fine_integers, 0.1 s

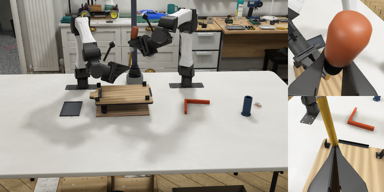R 293 -42 211, -25 89 -37, 92 33 19, 2. L 254 -20 328, -31 -85 -43, -83 46 -31, 29. Camera 1876 -40 835, -90 5 -44, 5 100 0
29305,-4203,21087,-10906,-17803,-9623,217,25374,-2027,32765,9133,-19588,9685,2913

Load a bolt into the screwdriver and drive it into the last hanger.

29295,-4246,20898,-10941,-17914,-9586,0,25305,-2003,32881,9112,-19565,9691,1894
